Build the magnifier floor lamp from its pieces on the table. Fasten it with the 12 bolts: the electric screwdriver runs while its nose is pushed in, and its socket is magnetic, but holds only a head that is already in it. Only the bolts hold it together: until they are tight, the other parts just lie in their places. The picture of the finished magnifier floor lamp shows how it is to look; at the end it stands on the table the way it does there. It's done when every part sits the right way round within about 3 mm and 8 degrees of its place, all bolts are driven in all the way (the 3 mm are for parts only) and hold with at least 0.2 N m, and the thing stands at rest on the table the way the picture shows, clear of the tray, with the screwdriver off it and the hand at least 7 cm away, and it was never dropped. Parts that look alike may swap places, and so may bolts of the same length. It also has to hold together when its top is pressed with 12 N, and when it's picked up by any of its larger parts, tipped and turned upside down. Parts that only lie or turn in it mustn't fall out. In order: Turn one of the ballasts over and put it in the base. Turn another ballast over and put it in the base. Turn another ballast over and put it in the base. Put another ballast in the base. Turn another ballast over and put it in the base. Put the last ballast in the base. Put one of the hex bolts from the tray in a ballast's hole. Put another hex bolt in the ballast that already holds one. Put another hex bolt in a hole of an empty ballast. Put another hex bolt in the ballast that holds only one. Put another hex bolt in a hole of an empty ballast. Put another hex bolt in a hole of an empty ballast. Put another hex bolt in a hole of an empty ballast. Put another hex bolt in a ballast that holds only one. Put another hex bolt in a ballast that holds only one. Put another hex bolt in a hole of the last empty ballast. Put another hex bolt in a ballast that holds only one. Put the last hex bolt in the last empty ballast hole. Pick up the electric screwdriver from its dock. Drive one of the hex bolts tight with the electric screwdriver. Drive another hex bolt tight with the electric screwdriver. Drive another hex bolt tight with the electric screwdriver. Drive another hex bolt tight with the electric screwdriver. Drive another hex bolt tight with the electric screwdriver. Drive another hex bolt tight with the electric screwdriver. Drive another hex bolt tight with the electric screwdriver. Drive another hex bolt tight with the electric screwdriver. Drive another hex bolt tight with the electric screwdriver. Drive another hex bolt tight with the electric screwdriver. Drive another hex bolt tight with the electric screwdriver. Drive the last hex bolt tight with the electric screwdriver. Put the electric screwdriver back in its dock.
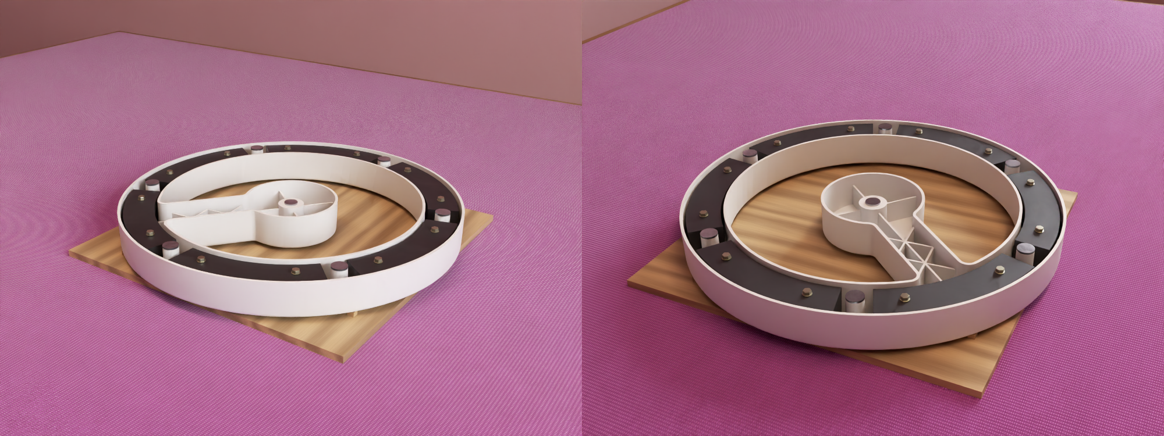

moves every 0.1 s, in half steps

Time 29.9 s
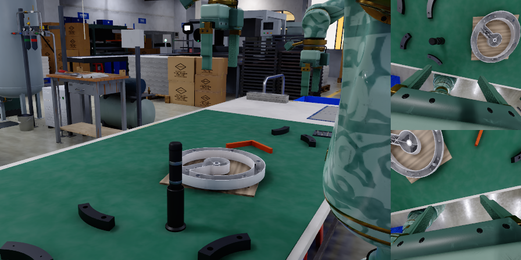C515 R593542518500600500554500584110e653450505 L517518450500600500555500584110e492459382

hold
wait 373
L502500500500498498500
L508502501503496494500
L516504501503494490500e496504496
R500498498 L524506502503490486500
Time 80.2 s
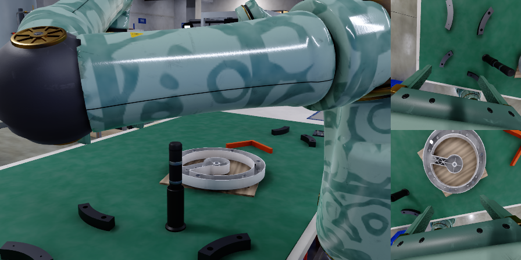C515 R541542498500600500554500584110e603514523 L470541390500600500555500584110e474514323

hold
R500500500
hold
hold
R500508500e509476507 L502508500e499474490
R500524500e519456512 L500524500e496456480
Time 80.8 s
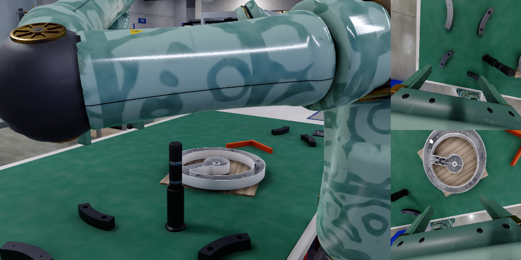C515 R541543498500600500554499584110e604512523 L470542390500600500555500584110e474512322

R500536502e517466512 L498536500500500500500e496466482
R500540502e511486509 L500540500e497486488
R500532500e507494507 L500532498e497494490
R502516498e506490503 L502516498e501490492
R504502498 L502502498
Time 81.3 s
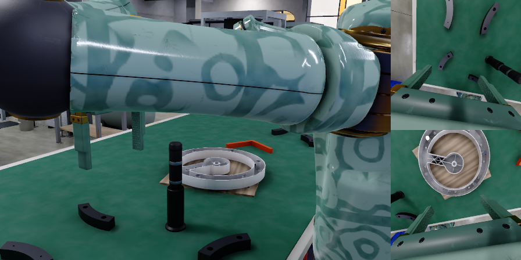C515 R540552499501600501554499584110e607507525 L469552390500600500555500584110e473507319

hold
L502502498
hold
hold
hold
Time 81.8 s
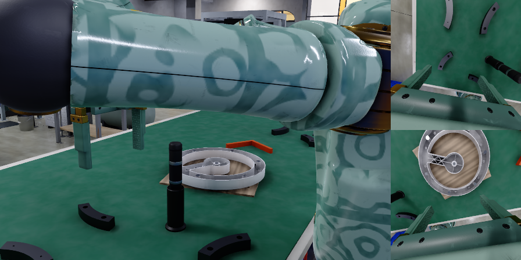C515 R541552499500600500554499584110e607506525 L469551390500600500555500584110e473506319

hold
hold
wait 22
L502500500
L506502501500504500500
L510504501500510500496
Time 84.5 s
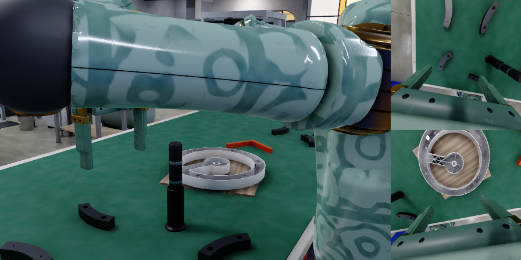C515 R541552499500600500554499584110e607506525 L470552390500600500557500582108e473506319

L514510503500518500500
L520514506500524500496
L525518508502530500500
L529520509502534500496
L533524509500536500500
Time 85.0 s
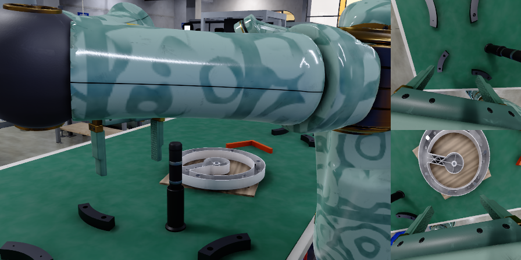C515 R541552499500600500554499584110e607506525 L477557392500600500577500564098e473509320

L531524509500536500497
L531524509500536500500
L531524509500538500496
L531522509500536500500
L533522511500536500496
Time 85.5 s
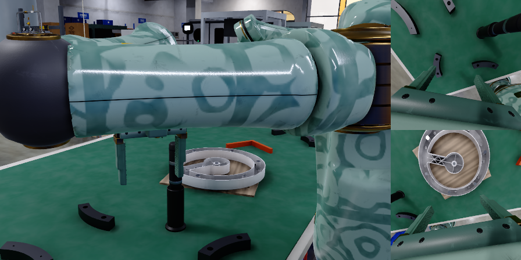C515 R541552499500600500554499584110e607506525 L484563395500600500593500536091e471514324

L533522511500536500500
L531522509500536500496
L531522509500536500500
L531524509500536500496
L531524511502536500500
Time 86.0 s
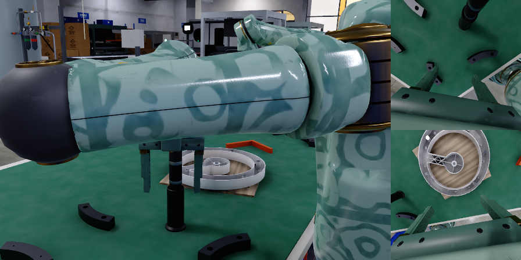C515 R541552499500600500554499584110e607506525 L494570398500600500600500498079e470520330

L531524511502536498496
L531524511500536498500
L533524511500536500496
L533522509500536500500
L531522509500536500497
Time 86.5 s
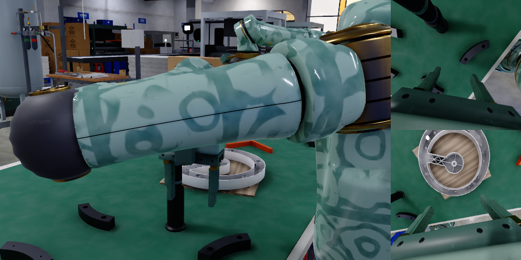C515 R541552499500600500554499584110e607506525 L503577401501600500593500464068e470527336

L531522511500536500500
L533522511500536500496
L533522511502536500500
L533524509502536500496
L531524509500536500500
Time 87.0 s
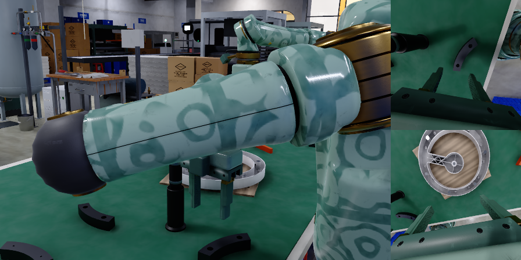C515 R541552499500600500554499584110e607506525 L512584404500600500575500433060e471534344

L527522510500536500497
L527520508500532500500
L524516506500526500500
L518512504500518500500
L512508501502512500500e503518508
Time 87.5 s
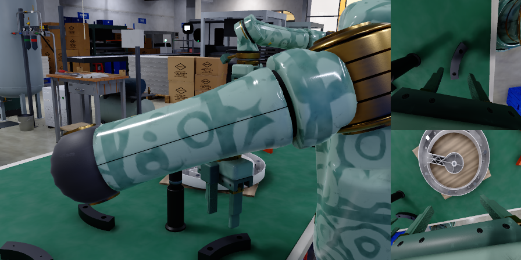C515 R541552499500600500554499584110e607506525 L517588406500600500557499418057e473540350

Re500494500
L502500500500500500503
L500498500500500500500
L502500498500500500496
hold
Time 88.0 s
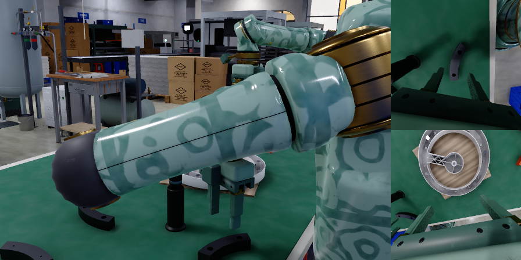C515 R541552499500600500554499584110e607505525 L518589406500600500554500416056e473542350

L500500500
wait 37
L500500500500500500503
L502506500
L502514502500500500490
L504530504
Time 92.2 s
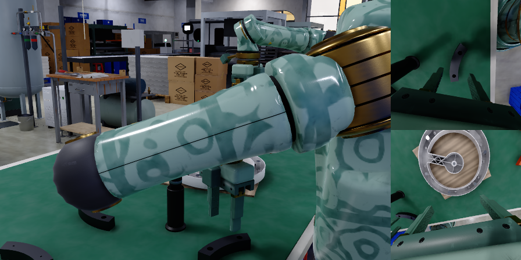C515 R541552499500600500554499584110e607505525 L518591406500600500554500416047e473543350

L504542504500500502497
L504540504
L502534502
L500530500e515528489
L500524500
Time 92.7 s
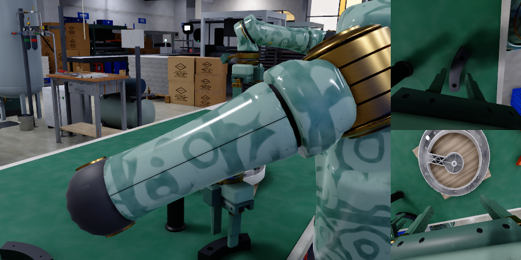C515 R541552499500600500554499584110e607505525 L519601407500600500554500416044e477551349

L500520498
L500518498500500500503
L500510500
L502502500500500500495
hold
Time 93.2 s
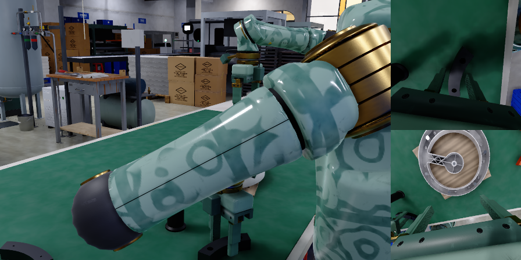C515 R541552499500600500554499584110e607505525 L519605407500600500554500416043e478554348

L500498500500500500460
L500498500500500500460
L500500498500500500490
L500500498500500500490
L500500498500500500490
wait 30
R500498498500500500497 L500498498
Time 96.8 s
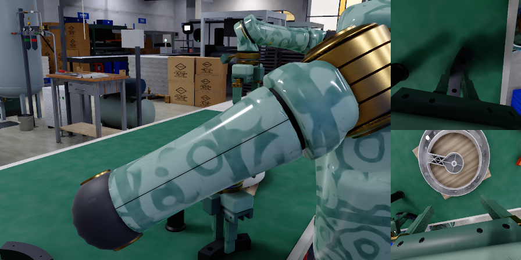C515 R541552499500600500554500584110e607505525 L519605408500600500555500416027e478554348

R497496490 L502488498
R492490477498502502491 L502476498
R486480459496502504500 L500456502502500500500
R479472442493502505487 L499436508506502499500
R473466425489504507500 L499432514515506491500
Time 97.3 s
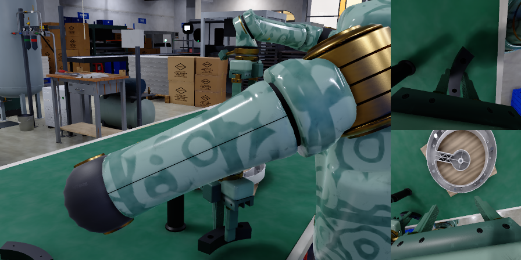C515 R537548490498600498555503583085e603503524 L519596408500600502554501416027e475548349

R468460413483506509490 L498434520521512486500e497490468
R470460411477508512500 L498442522528514484500
R471464417472510516493 L500450524529512485500
R476472432470510517500 L500452526529512485500
R479476446468512517496 L498452526531512485500
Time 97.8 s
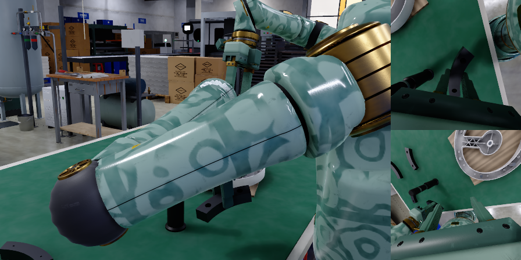C515 R529538468485596477560527575068e595500523 L518581414517595525545516412027e476548339

R484480456466512517500 L498450526531512487500
R485484463467510515500 L498448524531512489500
R487486471467510515500 L498446524533512487500
R488488475467510515496 L496448522533512487500
R492488479467510513500 L496448522533510489500
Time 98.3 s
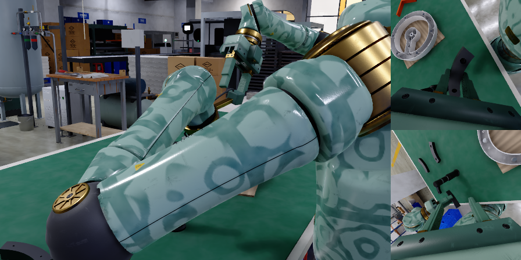C515 R525534458469582452561556556060e600508525 L517568421532581550538537415027e479550330

R494486481467508513500 L496446524533510489500
R495488484467508513500 L498448524533508489500
R495490488467508513500 L498448524535508491500e517528493
R497490490465506511500 L498446524535508491500
R497490490465506511503 L496446522535508491500
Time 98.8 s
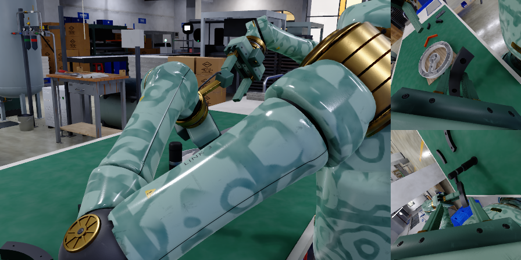C515 R523531454457561434557575533060e608518526 L516555427543560567535557426027e483556327

R497490492465506511500 L498446520535506491500
R499490492465506511494 L498444520535506491500
R499490492465506511500 L498444522535506491500
R499488492467504509500 L496444522535504491500
R499488494467502509500 L496446522535502491500
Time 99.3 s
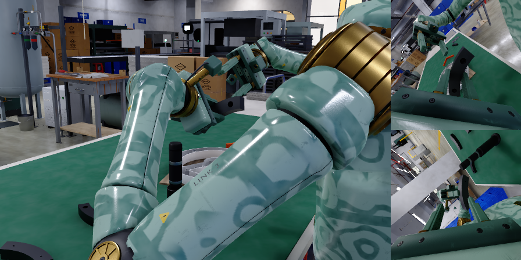C515 R522528452448532420550587502057e616527525 L515540433552532579536576446027e487564330

R498490496465502509500 L498448520535502493500
R500490496469502509500e511550487 L497452516533502493500
R500492496473502508500 L495456514529500495500
R500494496482500504500e501544486 L497468510520500496500
R500496498488500503500 L499480506512500497500
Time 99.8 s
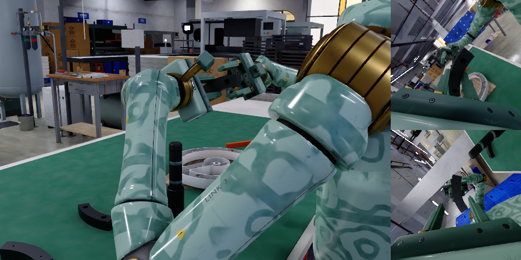C515 R522526452445504416543587476057e618539522 L514528438554504584540586470027e493571337

L500488502
L502494500502500498500
hold
hold
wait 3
L500496498502500500500
